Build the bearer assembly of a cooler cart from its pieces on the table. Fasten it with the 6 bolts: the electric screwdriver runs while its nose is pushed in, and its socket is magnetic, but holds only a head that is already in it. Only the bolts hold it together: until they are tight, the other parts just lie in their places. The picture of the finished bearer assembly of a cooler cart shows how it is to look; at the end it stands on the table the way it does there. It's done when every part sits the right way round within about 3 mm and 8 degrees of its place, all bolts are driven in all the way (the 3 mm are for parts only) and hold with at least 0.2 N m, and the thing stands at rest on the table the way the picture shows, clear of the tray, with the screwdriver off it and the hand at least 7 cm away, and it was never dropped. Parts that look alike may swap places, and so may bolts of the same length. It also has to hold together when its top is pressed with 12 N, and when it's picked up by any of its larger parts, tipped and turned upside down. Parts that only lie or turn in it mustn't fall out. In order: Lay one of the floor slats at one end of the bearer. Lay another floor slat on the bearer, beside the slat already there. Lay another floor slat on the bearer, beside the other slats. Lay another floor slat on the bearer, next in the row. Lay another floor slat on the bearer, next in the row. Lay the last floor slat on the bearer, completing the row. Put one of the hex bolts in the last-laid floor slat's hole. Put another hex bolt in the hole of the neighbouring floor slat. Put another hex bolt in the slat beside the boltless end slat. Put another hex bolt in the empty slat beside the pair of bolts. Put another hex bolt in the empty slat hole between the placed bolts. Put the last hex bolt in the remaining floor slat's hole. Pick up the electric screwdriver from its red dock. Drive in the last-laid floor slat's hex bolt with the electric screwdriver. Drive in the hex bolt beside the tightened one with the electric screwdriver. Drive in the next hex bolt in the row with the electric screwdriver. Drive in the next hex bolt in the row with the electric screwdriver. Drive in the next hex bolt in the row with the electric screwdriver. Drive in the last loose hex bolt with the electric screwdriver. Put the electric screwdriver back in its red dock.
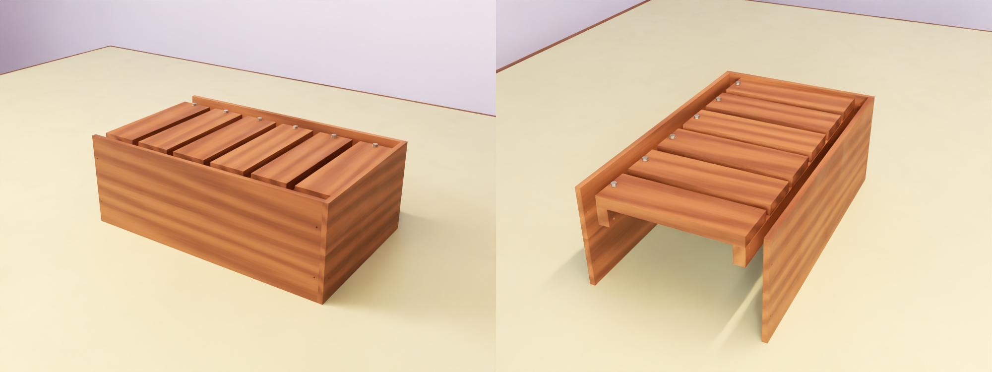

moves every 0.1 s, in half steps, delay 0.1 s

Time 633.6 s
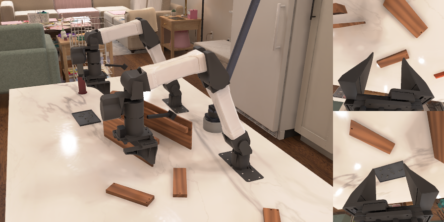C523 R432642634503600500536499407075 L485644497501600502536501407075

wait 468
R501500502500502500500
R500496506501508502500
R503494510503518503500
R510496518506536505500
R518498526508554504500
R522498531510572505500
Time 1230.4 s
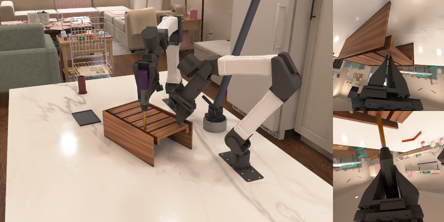C523 R479612539480552417597499476030 L509641550439579504486494401005

hold
hold
hold
hold
R510594541536498489500
R502546520519492494500
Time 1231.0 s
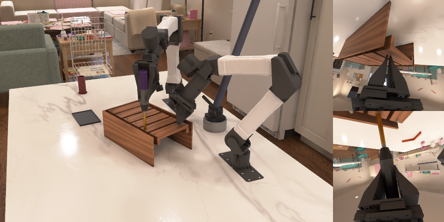C523 R478611539480552417597499476030 L509641550439579504486494401005

R499484496498488501500
R493412477473490508500
R490370468457494511500
R489364466456498514500
R491374469462498512500
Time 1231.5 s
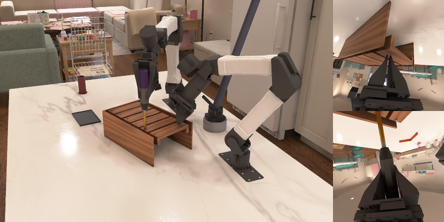C523 R478609539484550415598498481030 L509641550439579504486494401005

R490394474469498509500
R495426483481498506500
R495458491492498502500
R495472491494498502500
hold
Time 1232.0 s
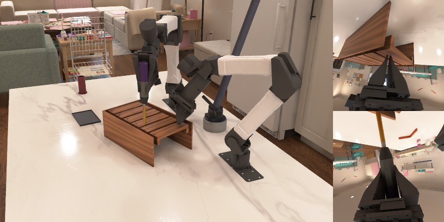C523 R478605539485551415598498481030 L509641550439579504486494401005

hold
hold
hold
hold
hold
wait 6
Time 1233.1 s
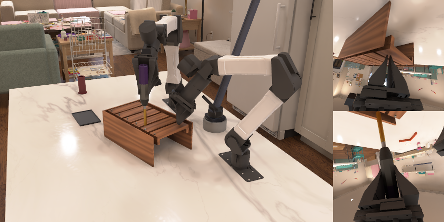C523 R478606539485552416598498481030 L509641550439579504486494401005

hold
hold
hold
hold
hold
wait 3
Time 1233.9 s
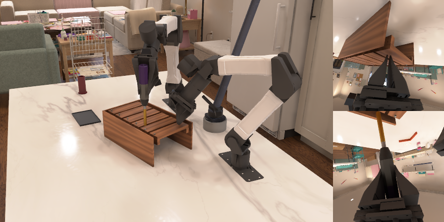C523 R478606539485552416598498481030 L509641550439579504486494401005

hold
hold
hold
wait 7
R493448483481500506500
R489442493481502506500
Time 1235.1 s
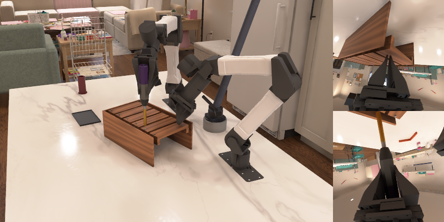C523 R478606539485552416598498481030 L509641550439579504486494401005

R484436503478506505500
R481432512478508505500
R475428520479512506500
R465422528477516507500
R459416531475518508500
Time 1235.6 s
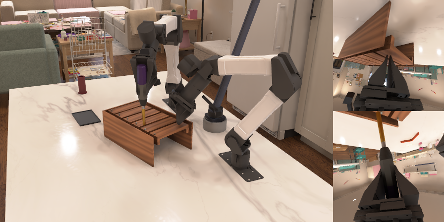C523 R475607543481553418597498476030 L509641550439579504486494401005

R458416528473518508500
R465420515471514509500
R475430506
R483436499476506510500
R488436495
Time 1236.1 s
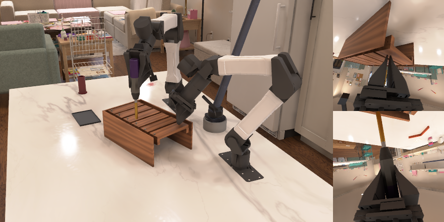C523 R469604549473551418594498467030 L509641550439579504486494401005

R491434492
R491428490
hold
R493424490473502508500
hold
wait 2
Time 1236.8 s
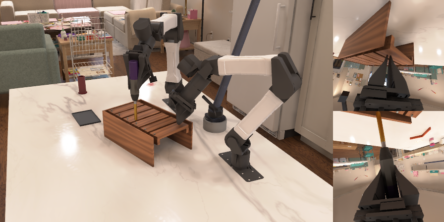C523 R469605549472552419594498467030 L509641550439579504486494401005

hold
hold
hold
hold
hold
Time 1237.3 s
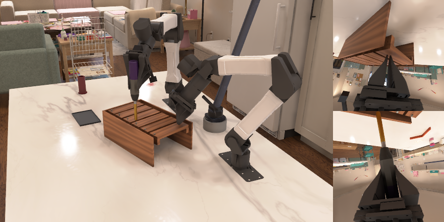C523 R469605549472552419594498467030 L509641550439579504486494401005

hold
hold
hold
hold
hold
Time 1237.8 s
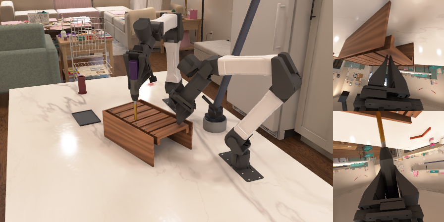C523 R469605549472552419594498467030 L509641550439579504486494401005

hold
hold
hold
hold
hold
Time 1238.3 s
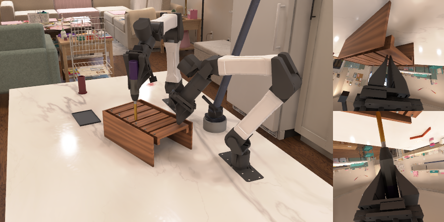C523 R469605549472552419594498466030 L509641550439579504486494401005

hold
hold
hold
hold
hold
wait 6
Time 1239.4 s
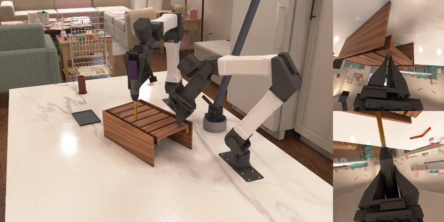C523 R469605549472552419594498466030 L509641550439579504486494401005

hold
hold
hold
hold
hold
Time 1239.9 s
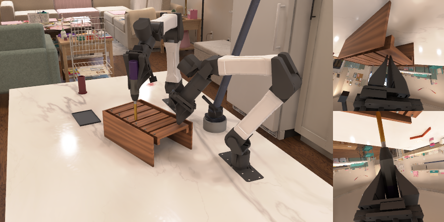C523 R469605549472552419594498466030 L509641550439579504486494401005

hold
hold
R492426488
R493442483477502507500
R491458478478502505500
R490450480
